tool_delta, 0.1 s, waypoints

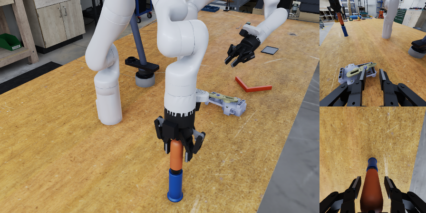R 43 509 548, 0 100 0, 84 0 -54, 53. L 318 524 1140, -72 46 -52, -59 0 81, 31. Camera 692, -1 56 83, 100 1 0

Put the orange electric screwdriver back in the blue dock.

R499499500499500501507 L500500501500500500500
